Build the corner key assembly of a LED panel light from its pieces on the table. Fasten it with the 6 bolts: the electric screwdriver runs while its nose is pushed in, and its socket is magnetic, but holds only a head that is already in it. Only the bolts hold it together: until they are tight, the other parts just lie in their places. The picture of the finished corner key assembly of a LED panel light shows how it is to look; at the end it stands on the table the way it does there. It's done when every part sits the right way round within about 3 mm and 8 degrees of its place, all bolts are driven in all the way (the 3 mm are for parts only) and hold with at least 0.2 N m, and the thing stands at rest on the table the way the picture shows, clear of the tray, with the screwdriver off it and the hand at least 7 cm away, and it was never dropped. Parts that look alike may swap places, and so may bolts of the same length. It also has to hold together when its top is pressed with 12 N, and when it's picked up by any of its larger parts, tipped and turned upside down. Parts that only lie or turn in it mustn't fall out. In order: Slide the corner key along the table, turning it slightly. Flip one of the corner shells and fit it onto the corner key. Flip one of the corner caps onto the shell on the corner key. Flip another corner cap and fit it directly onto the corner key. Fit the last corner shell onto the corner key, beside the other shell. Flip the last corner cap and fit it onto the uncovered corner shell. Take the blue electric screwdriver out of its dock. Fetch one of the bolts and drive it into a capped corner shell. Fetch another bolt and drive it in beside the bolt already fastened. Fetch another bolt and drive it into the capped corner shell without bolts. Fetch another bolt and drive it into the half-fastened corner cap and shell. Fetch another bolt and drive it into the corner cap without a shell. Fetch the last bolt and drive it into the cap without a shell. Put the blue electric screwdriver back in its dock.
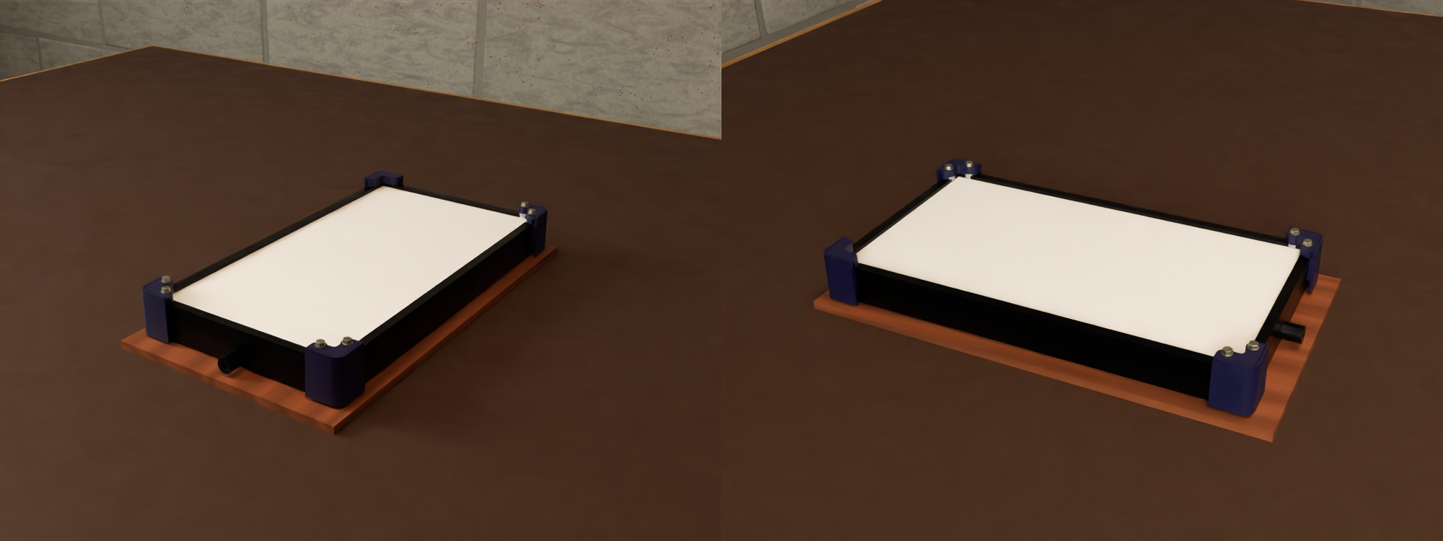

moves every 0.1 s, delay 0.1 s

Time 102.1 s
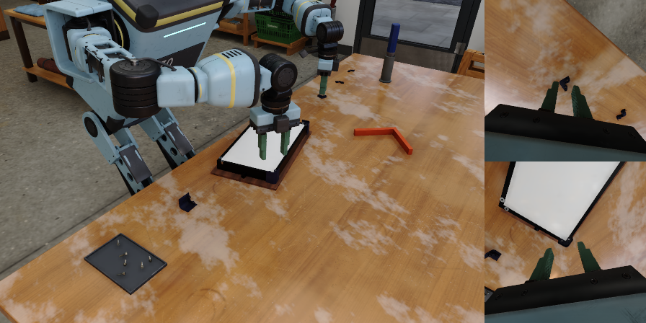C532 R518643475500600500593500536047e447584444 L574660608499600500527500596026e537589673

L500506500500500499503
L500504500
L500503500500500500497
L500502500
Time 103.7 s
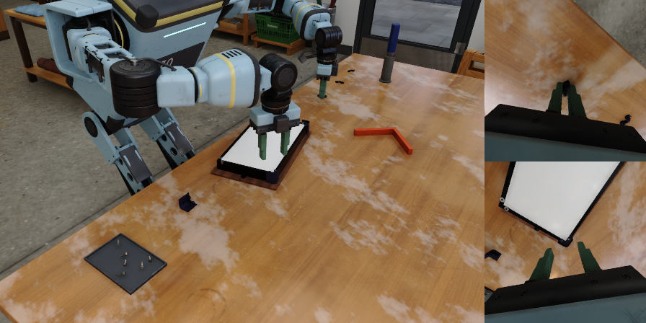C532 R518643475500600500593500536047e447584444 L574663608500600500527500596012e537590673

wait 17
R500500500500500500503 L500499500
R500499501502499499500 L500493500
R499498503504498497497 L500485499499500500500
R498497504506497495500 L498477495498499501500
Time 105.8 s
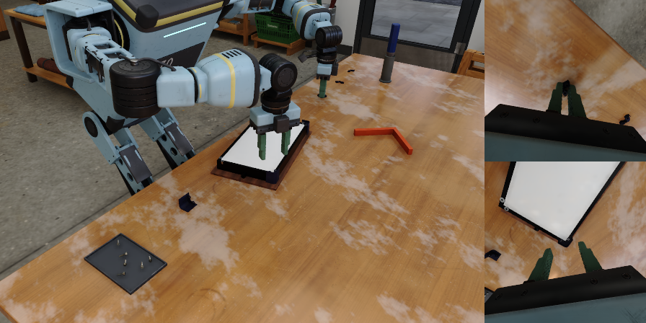C532 R518642475502600502593498537050e446584443 L574661608500600500527500596012e537589674

R497496506508497494500 L494473491497497503500
R497495508510496492500 L489474482494493506500
R497494508512495491500 L484479473491490508500
R497493509513494489500 L481484468490489509500
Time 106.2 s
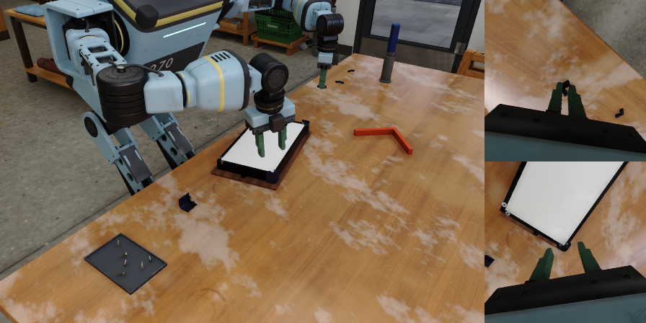C532 R517640478512598515590483541047e438587439 L570650602494600492520509598012e537588673

R497492510513494488503 L481489466489489510500
R496492510512494488500e477508491 L481491465489489512500e507503493
R496492509512494488497 L481491466490489512500
R496491509512495488500 L482490467490490512500
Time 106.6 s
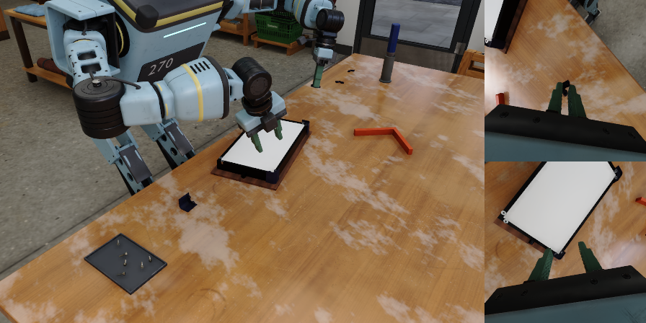C532 R516637482525591533582462543050e430590436 L562646589482596477503524597012e539589671

R497491510512495488500 L481491467491490513500
R497491510512495487500 L481490467491490513500
R496491509512495486500 L481489466491490513500
R496490508512496486500 L481489466491490514500
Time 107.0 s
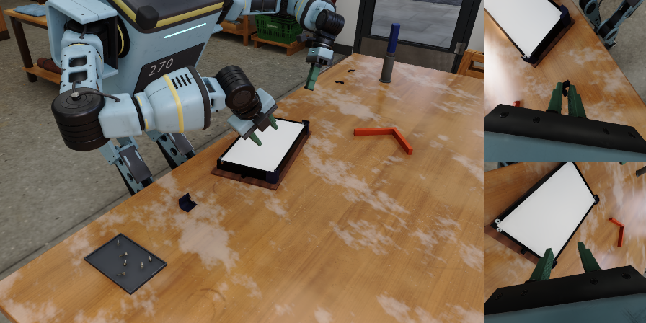C532 R514633486539575552567437540047e418598434 L553640572468585459479537591012e543593666

R496490509512496487503 L481490467492491514500
R496490509511496486500 L481490467492492514500
R496490508511497486497 L482489467492492515500
R495489508511497486500 L482488467493492516500
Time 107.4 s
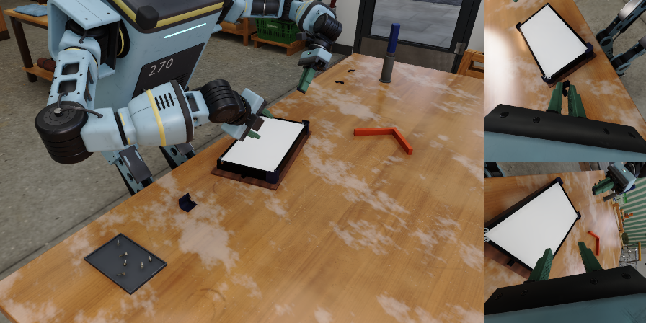C532 R513629490549558565552421532050e412603434 L545636559459573446461540583012e545597663

R495489508511497485500 L482488467493492516500
R495490508511497485500 L482488467493493516500
R495490508510498485500e487518507 L482489468494494516500
R495489509510498485500 L482489468494494517500
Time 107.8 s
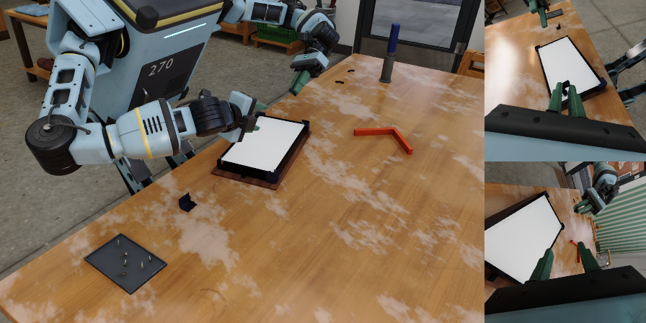C532 R510624493556535575531407520047e405612436 L537631545450556434443536574012e548603656

R496489509510499485503 L482489468494494517500
R498491509509499487500 L482489468494495517500
R500492510508500489497 L483488469494496517500
R503494512506500491500e503526515 L482488469494497518500e501519478
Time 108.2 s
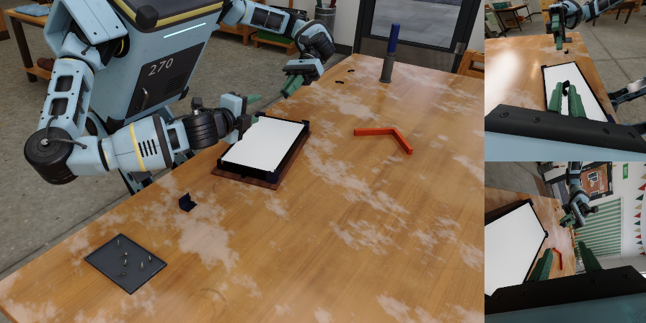C532 R509619498560509580507400506050e400623442 L528625529443533425428524565012e549613645

R505495513504500494500e507525515 L482488469494497517500
R506498511 L484488471495497516500
R506499508501500499500e508510507 L486490475496498514500
R504499506 L490492481496499511500
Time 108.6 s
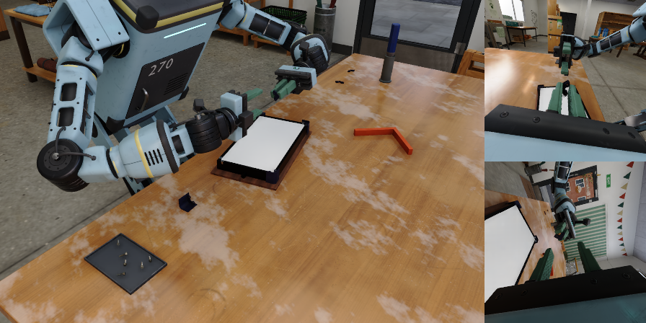C532 R511618503560500580500400500047e403631447 L521620516441512420421509560012e549622635

R503501505500500500503 L493495487497499508500
R502500503 L494496491498500506500
R502500502500500500497 L495497493499500504500
R501500501 L498498495499500502500
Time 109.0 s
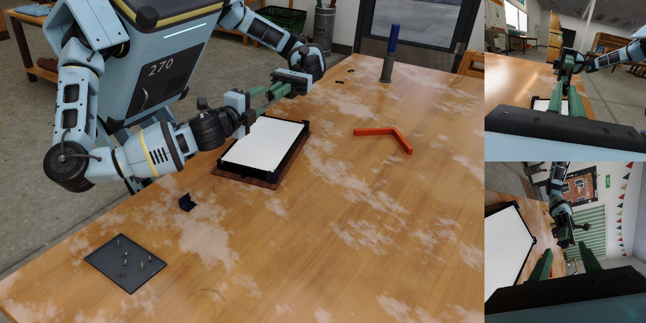C532 R512617504560500580500400500050e405632447 L518618510440502420420502560012e547626630

L499499497499500502500
L499499498
L499499499
L499499499500500501500
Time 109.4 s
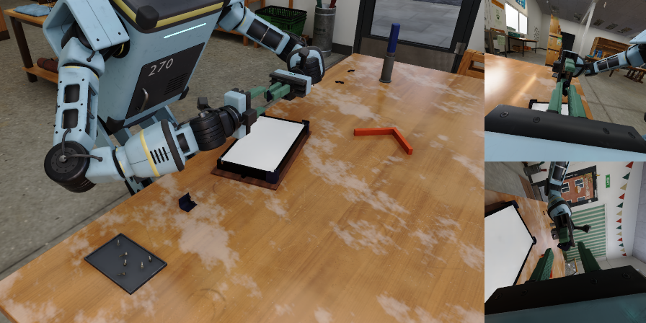C532 R513617505560500580500400500047e405632447 L517617509440500420420500560012e547627629

R500500500500500500503
hold
R500500500500500500497
hold
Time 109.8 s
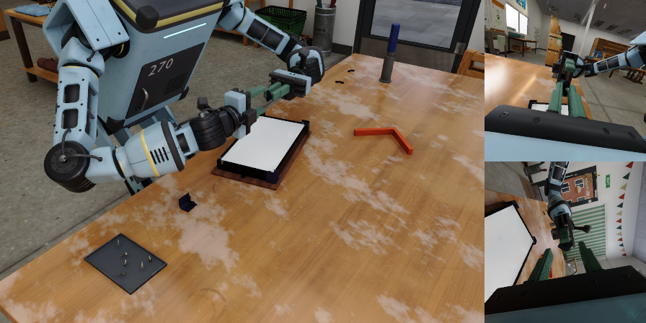C532 R513617505560500580500400500050e405632447 L517617509440500420420500560012e547627629

hold
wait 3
R500500500500500500503
hold
hold
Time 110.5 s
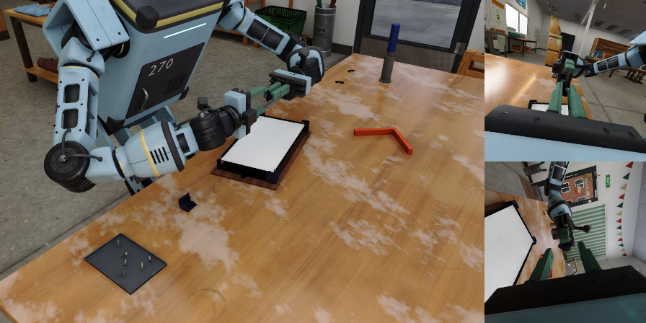C532 R513617505560500580500400500050e405632447 L517617509440500420420500560012e547627629

R500500500500500500497
hold
hold
hold
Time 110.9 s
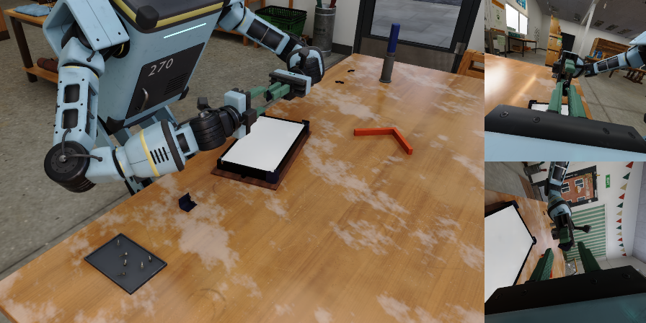C532 R513617505560500580500400500047e405632447 L517617509440500420420500560012e547627629

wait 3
R500500500500500500503
hold
R500500500500500500497
hold
hold
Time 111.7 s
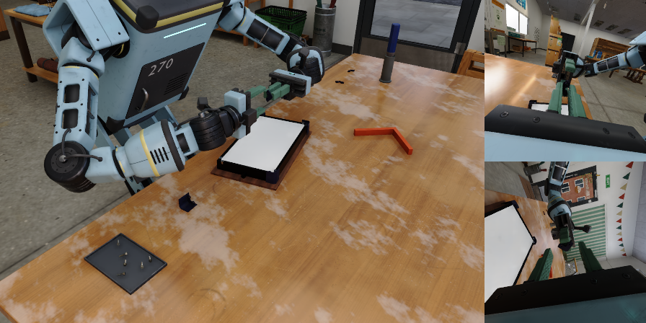C532 R513617505560500580500400500047e405632447 L517617509440500420420500560012e547627629

R503500503
R506500507501501501500
R507500508
R506499507
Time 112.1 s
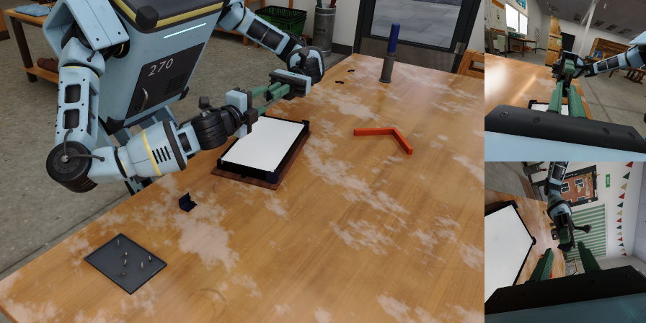C532 R514618506561500579500400500047e406632447 L517617509440500420420500560012e547627629

R504500505500500500503
R503500504
R502500503500500500497
R501500502
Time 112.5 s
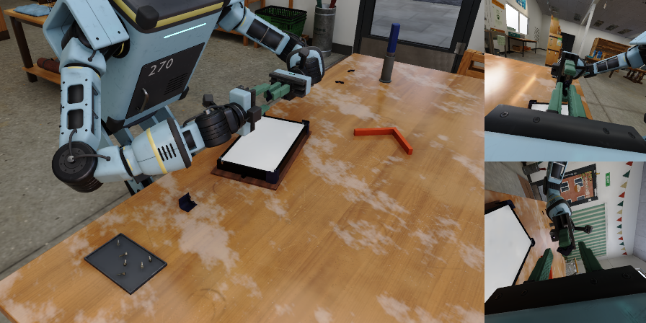C532 R516617509561500579500400499050e409633448 L517617509440500420420500560012e547627629

R501500501
hold
R500500500
hold
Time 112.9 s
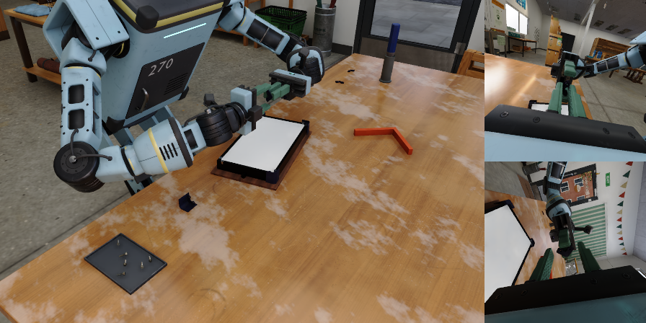C532 R516617509561500579500400499047e409633448 L517617509440500420420500560012e547627629

R500500500500500500503
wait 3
R500500500500500500503
R500500500500500500497
hold
hold
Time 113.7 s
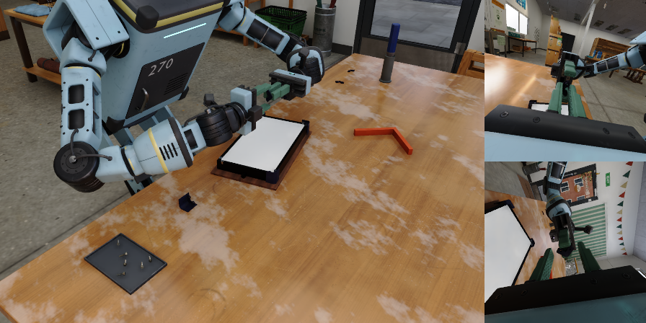C532 R516617509561500579500400499047e409633448 L517617509440500420420500560012e547627629

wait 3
R500500500500500500503
hold
R500500500500500500497
hold
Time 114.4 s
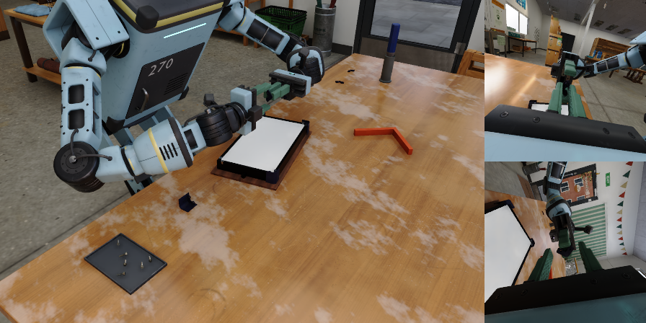C532 R516617509561500579500400499050e409633448 L517617509440500420420500560012e547627629

hold
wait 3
R500500500500500500497
R500500500500500500496
R500500500500500500497
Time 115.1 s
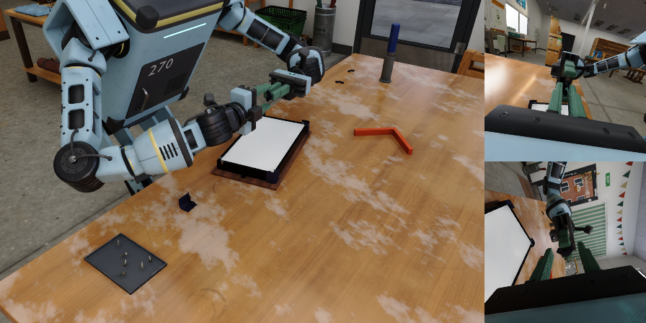C532 R516617509561500579500400499044e409633448 L517617509440500420420500560012e547627629

hold
R500500500500500500497
hold
R500500500500500500497
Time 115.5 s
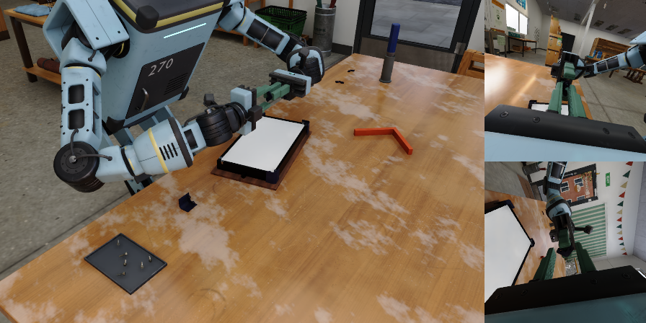C532 R516617509561500579500400499038e409633448 L517617509440500420420500560012e547627629

hold
R500500500500500500497
hold
hold
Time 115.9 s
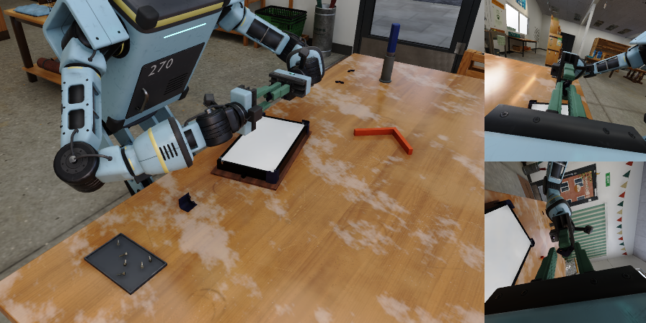C532 R516617509561500579500400499034e409633448 L517617509440500420420500560012e547627629

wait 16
L500500500500500500517
hold
hold
hold
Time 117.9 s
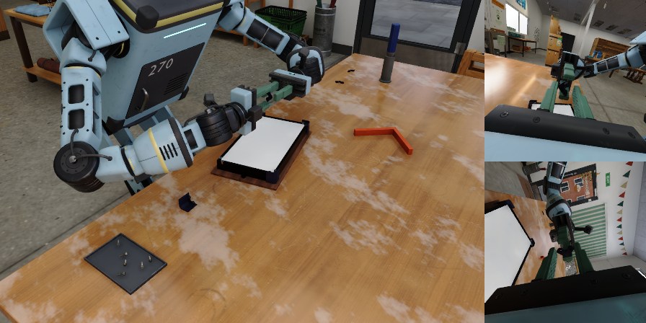C532 R516617509561500579500400499034e409633448 L517617509440500420420500560029e547627629

L501500501
L504500506
R499500499 L508500511
R496500495499500501500 L512500516
R493501489 L513501518
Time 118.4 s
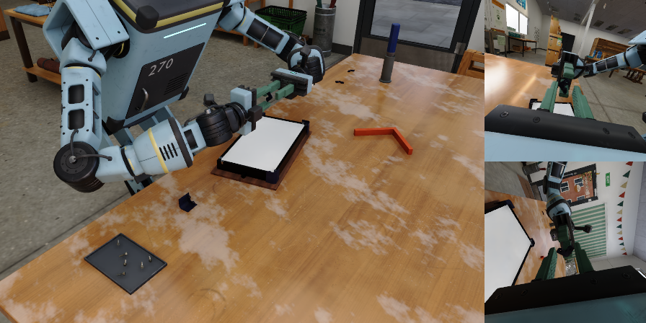C532 R516617509561500579500400499034e409633448 L519617511440500420420500560029e547627632

R494503487497500504500 L510500514
R497507488495500509500 L506500509
R499508489492500512500 L504500505
R501510490491501513500
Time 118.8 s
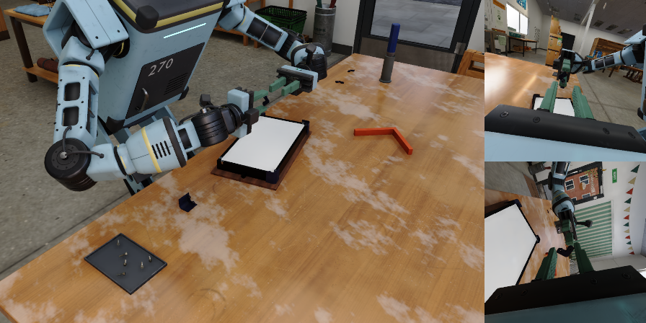C532 R514619504561508579508400504034e406628445 L523617517440500420420500560029e546626637

R503510490490502514500
R503510490490502515500
R503510489489502515500
R503511489489502515500
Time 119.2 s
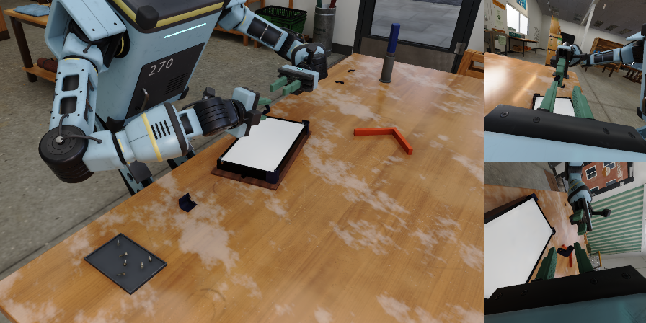C532 R515624499557535574532407519034e410614438 L523617518440500420420500560029e545626638

R502511489489503515500e514476493
R502510490489503515500
R503510489489503515500
R503510489489504514500
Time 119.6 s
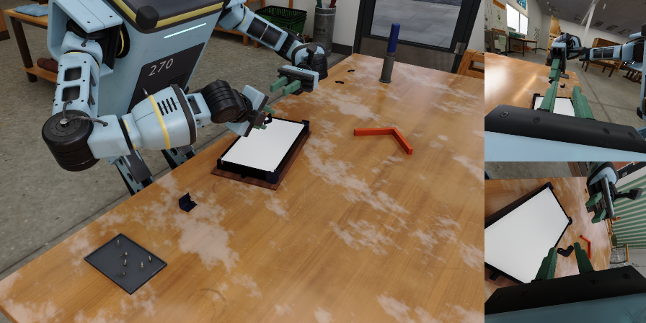C532 R516628495551556566550419530034e415607436 L523617518440500420420500560029e545626638

R502509489489504514500
R501509488489504514500
R502509488488505514500
R502509488488505513500
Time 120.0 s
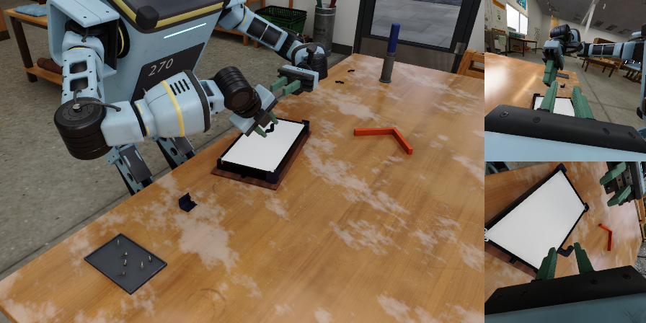C532 R517632490540575552568438538034e423600435 L523617518440500420420500560029e545626638

R501509489488505513500
R501509488488505513500
R502509488487505513500e522483506
R502508488487506512500
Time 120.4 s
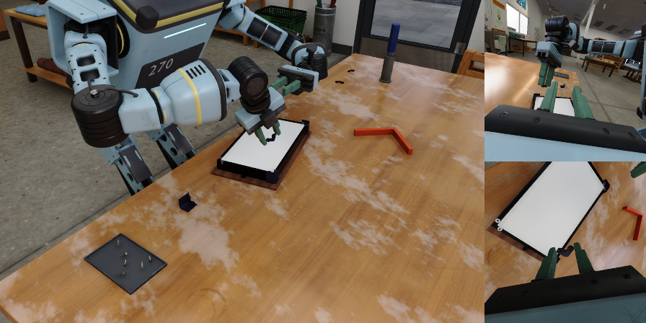C532 R517636484526590534582460542034e432594437 L523617518440500420420500560029e546626638

R501508487487506512500
R501508487487506512500
R501509489488505510500
R501510491490504508500
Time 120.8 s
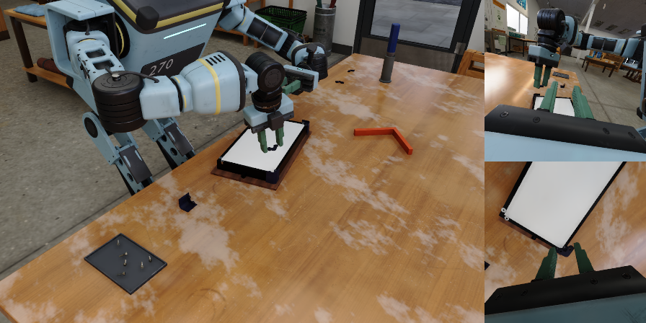C532 R518640479511598514591484539034e441588441 L523617518440500420420500560029e546626638

R500511493492503506500
R500512495494503504500
R500512497497502502500
R500511498499500501500
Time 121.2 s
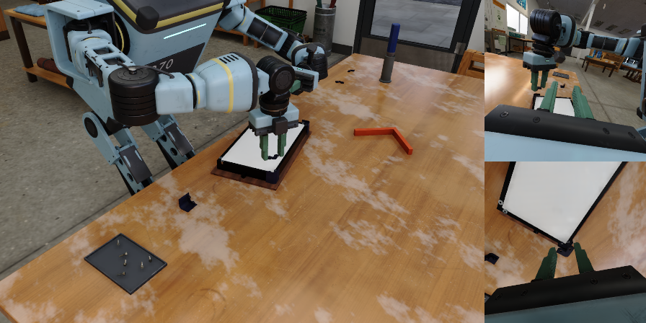C532 R518645476501600501594498535034e447587444 L523617518440500420420500560029e546626638

R500508500
R501505501500500500500
R501503500
R500503500
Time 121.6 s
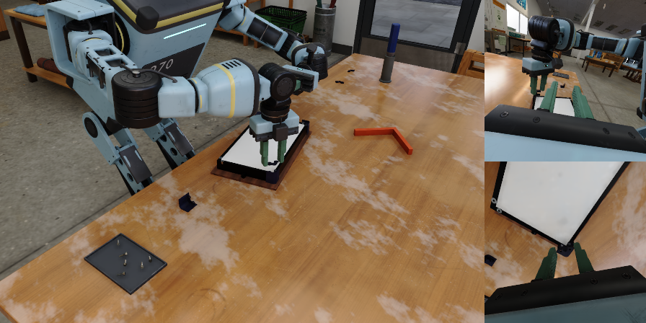C532 R518649475500600500594500535034e447589444 L523617518440500420420500560029e546626638

hold
hold
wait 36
R500501500
R501504500
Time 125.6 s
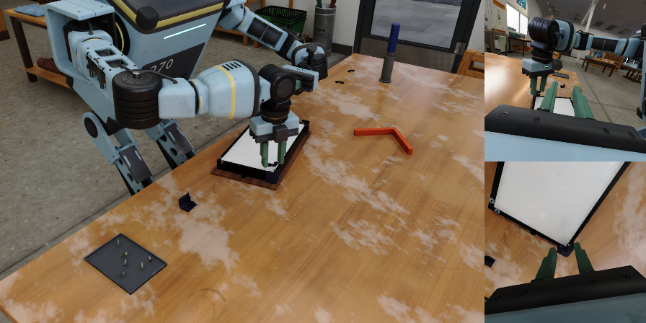C532 R518649475500600500594499535034e447590444 L523617518440500420420500560029e546626638

R501507499
R500506499
R500504500
R500503500
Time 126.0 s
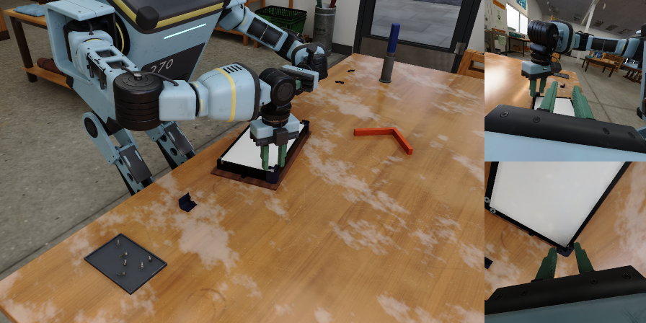C532 R518651475500600500594499535034e447591445 L523617518440500420420500560029e546626638

R500503499
hold
R500502499
hold
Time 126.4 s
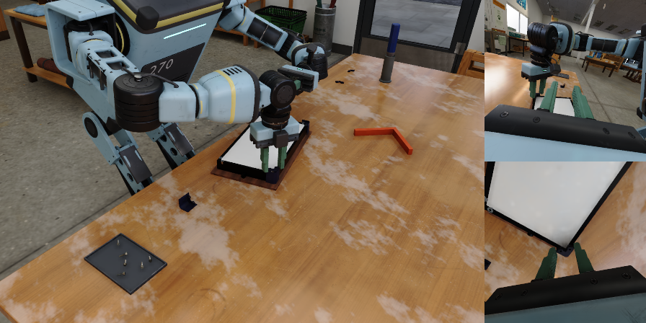C532 R518653475500600500594500535034e447591445 L523617518440500420420500560029e546626638

hold
hold
hold
hold
hold
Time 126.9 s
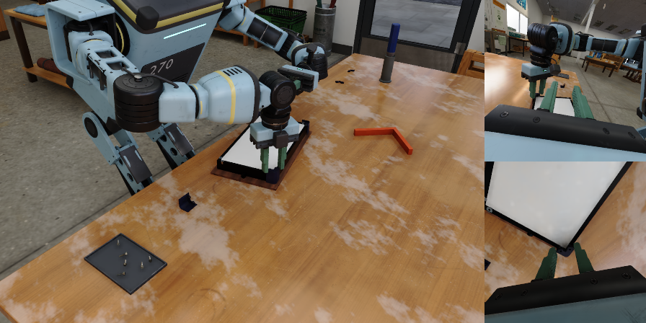C532 R518653474500600500594499535034e447591445 L523617518440500420420500560029e546626638

hold
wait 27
R500500500499500500512
hold
hold
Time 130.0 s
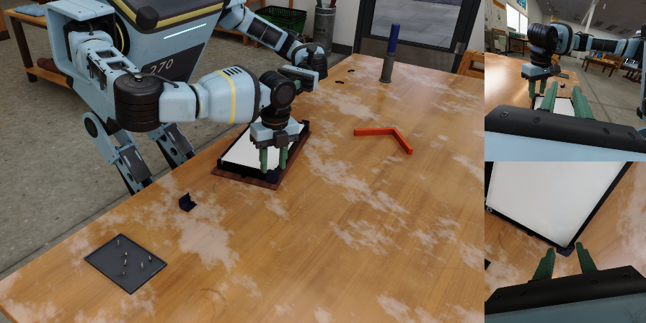C532 R518653474500600500594500535046e447591445 L523617518440500420420500560029e546626638

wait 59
R500498500 L501500501500500499497
R500492500 L504502506501500497508
R500486500 L507504512501500494500
R500481500 L511505519502500491500e502484517
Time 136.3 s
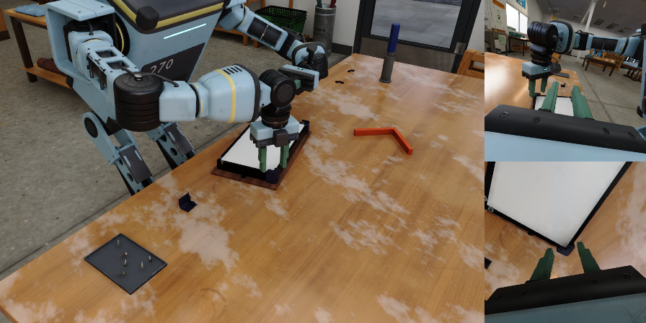C532 R518650474501600500594500535046e447590445 L525618520440502420420502560027e546624640

R500480500 L513507524503501489500
R501484500 L517508530504501486500
R500491500 L520510535504502483500
R500495500 L522510538504503483503
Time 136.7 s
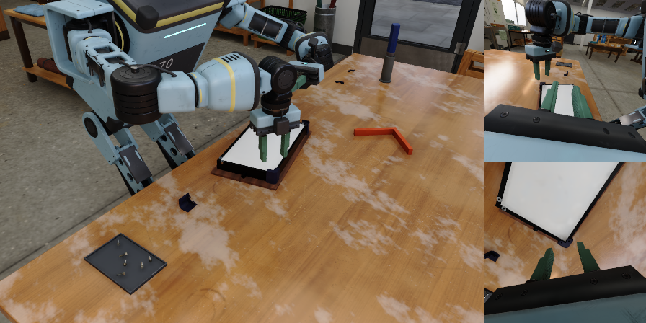C532 R518644474500600500594500535046e447587444 L530621529441515420421512560027e546617648

L523511539505503483500
L523512539505504482497
L522512538505505482500
L522511538505505483500e494475519
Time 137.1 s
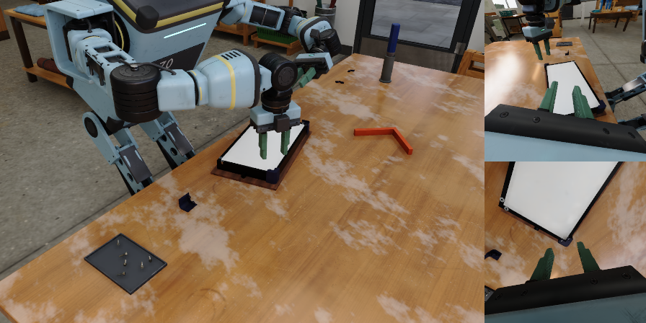C532 R518642474500600500594500535046e447586444 L540625546445536425430528565027e544607660

L523510539506506483500
L523510539506506483500
L523510539506507484500
L523510540506508484503
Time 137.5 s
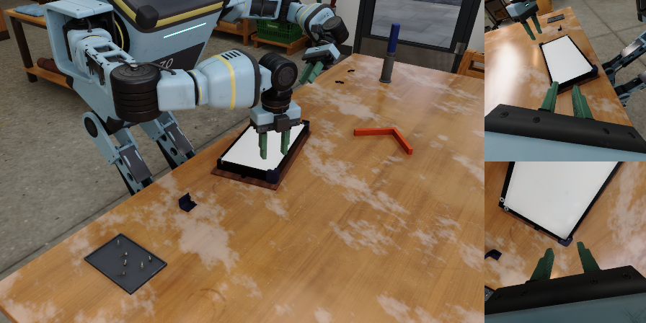C532 R518642474500600500594500535046e447586444 L552631565452557434447540574027e540595669

L524510540507508484500
L523510540507508484497
L523510540507509485500
L523510540507509485500
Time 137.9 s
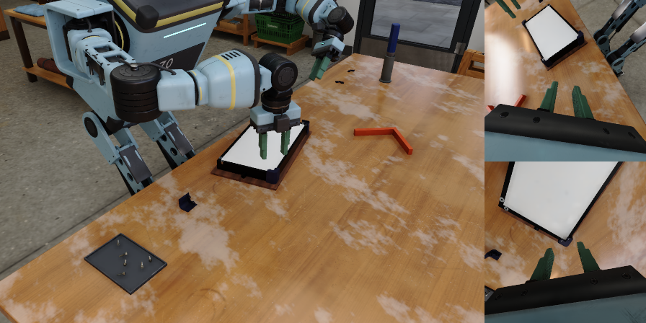C532 R518642474500600500594500535046e447586444 L561634581459572444464543583025e537590673

L524511540508509485500
L524511540508510486500
L524510540508511487500
L524509540509511487500
